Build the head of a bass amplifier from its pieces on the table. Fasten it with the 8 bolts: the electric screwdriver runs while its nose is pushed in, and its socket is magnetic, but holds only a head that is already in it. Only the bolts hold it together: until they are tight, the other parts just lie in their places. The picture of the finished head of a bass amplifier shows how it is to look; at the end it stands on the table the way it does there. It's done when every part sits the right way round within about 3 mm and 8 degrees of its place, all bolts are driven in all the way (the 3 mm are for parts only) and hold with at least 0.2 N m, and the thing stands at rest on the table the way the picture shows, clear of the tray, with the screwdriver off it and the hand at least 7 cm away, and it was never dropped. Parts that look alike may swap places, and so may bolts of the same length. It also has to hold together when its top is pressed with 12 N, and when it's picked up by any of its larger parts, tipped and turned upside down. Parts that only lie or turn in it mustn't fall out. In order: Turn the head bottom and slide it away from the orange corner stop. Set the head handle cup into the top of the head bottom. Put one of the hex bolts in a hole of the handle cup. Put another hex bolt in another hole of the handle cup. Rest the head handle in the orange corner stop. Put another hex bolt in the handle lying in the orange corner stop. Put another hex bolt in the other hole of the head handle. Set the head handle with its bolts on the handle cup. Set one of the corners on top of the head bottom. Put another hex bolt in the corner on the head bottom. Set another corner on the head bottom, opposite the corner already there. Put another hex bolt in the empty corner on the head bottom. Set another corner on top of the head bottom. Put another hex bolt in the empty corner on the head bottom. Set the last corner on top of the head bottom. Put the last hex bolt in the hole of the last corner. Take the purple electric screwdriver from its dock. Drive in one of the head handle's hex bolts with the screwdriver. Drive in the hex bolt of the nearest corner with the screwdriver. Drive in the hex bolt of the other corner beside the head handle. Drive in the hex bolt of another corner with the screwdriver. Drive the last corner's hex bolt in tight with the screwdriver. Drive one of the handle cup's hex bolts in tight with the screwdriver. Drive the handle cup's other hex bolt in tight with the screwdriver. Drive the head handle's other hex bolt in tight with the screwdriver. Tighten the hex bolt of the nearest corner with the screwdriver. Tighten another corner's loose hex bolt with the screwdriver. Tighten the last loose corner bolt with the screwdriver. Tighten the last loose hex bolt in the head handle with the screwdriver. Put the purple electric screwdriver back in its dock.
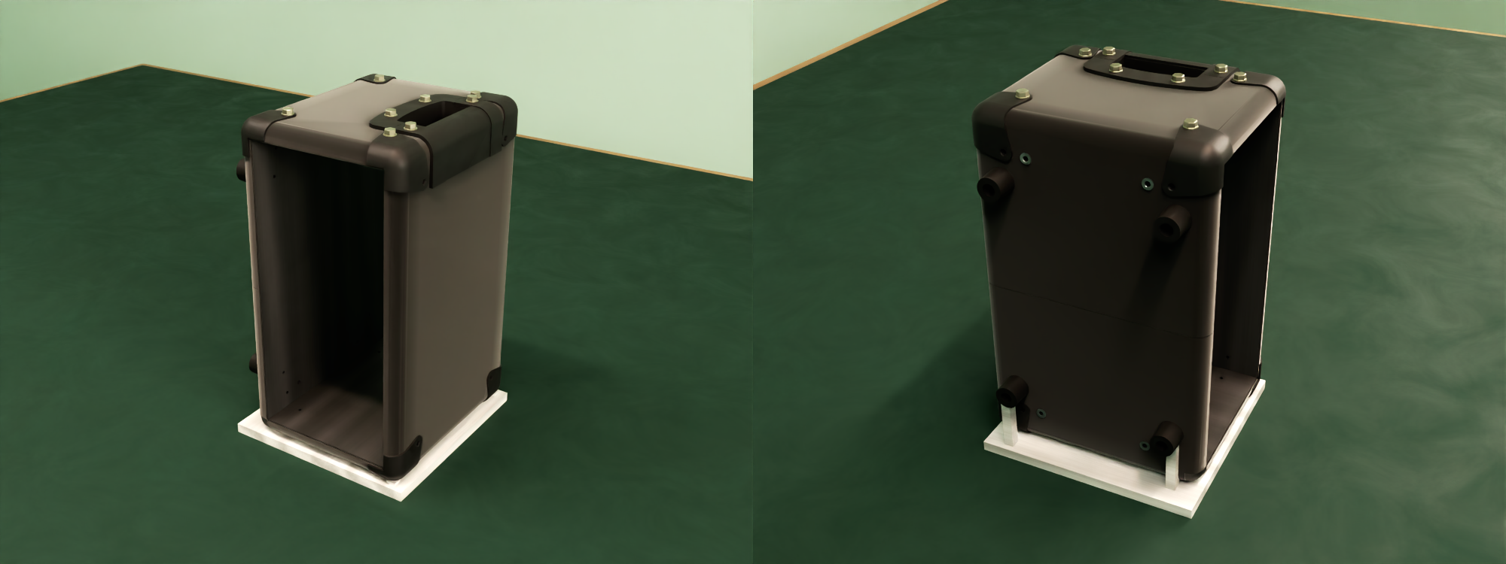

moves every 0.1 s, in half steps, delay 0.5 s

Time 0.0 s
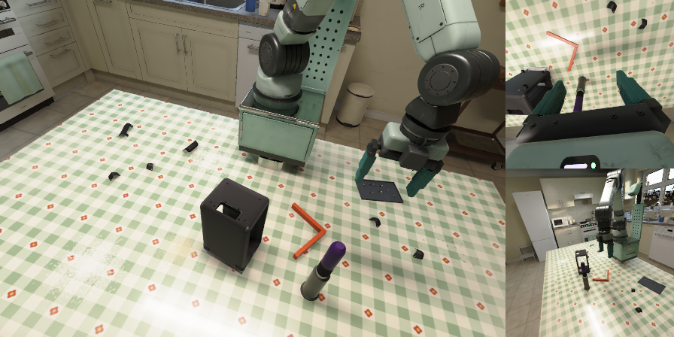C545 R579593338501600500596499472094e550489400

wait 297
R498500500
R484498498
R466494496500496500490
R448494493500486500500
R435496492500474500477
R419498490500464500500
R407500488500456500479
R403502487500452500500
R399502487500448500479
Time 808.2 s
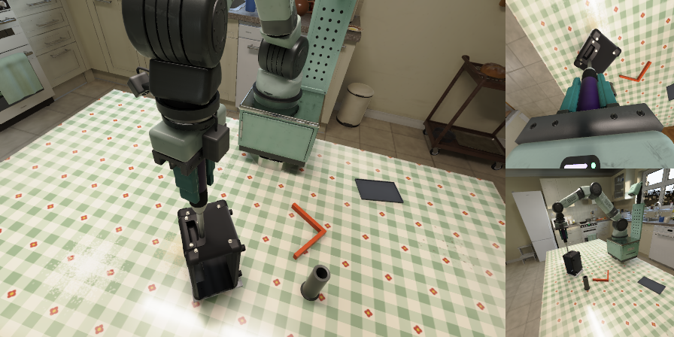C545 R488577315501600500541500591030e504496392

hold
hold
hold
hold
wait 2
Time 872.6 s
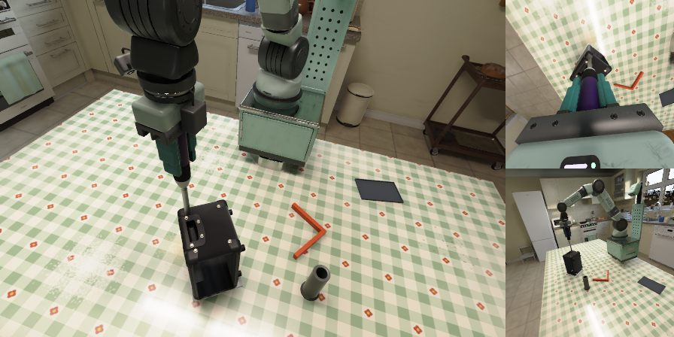C545 R479577327500600501541499591030e505491400

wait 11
R500508500
R500512500
R500516500
R500518500
R500520502
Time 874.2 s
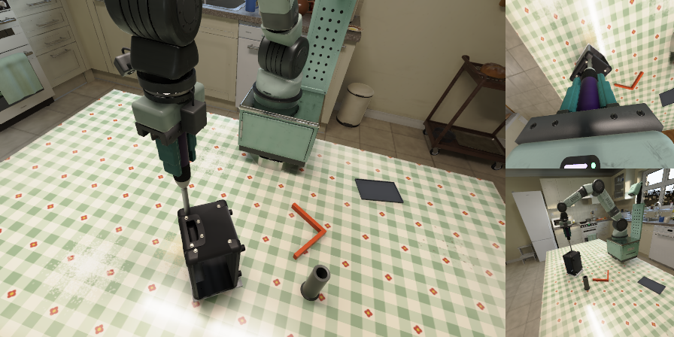C545 R479577327500600501541499591030e505491400

R500522502
R500524500
hold
hold
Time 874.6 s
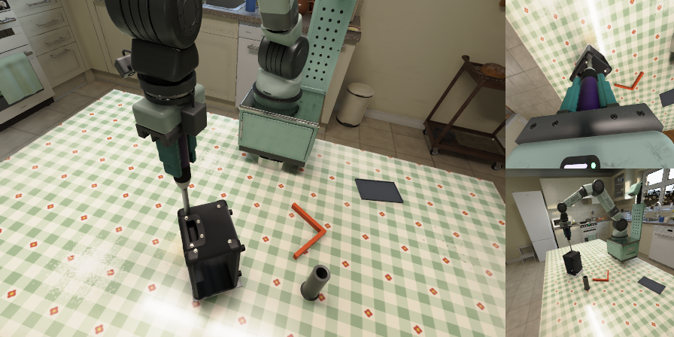C545 R479577327500600501541499591030e505491399

hold
hold
hold
hold
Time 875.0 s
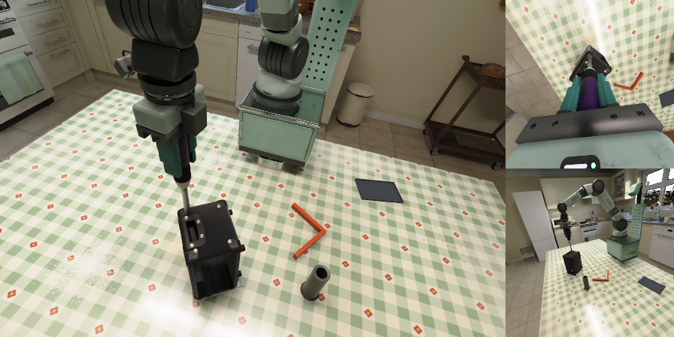C545 R479577327500600501540499592030e505491399

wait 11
R500518502
R499506504
R499498504
R500496502
R495502505499500496500
R487504510493500489500
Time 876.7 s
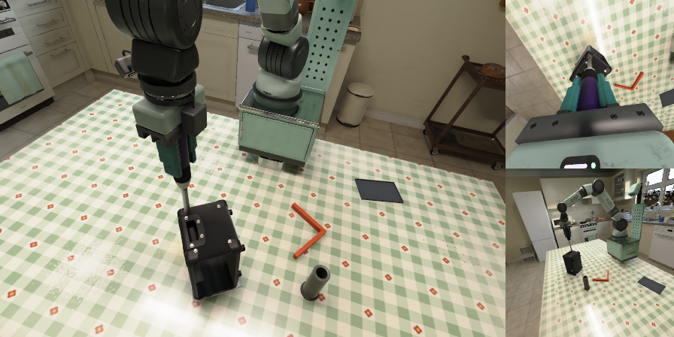C545 R479577327500600501541499591030e505491399

R476506515490500483500
R469508520487500476500
R463510521483500472500
R461512523484500470500
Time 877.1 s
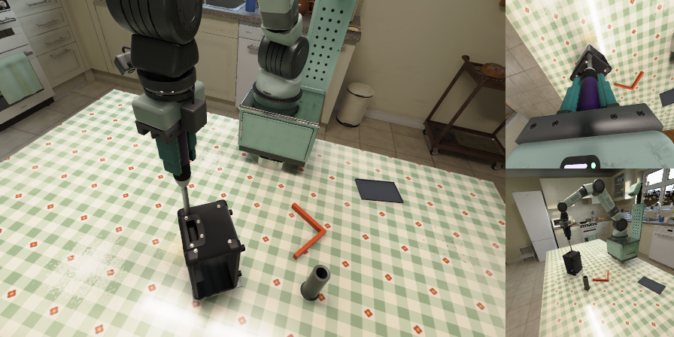C545 R479576328500600500541500591030e505491400

R463514521483500472500
R467518522483500476500
R471518518486500480500
R480512514492500487500
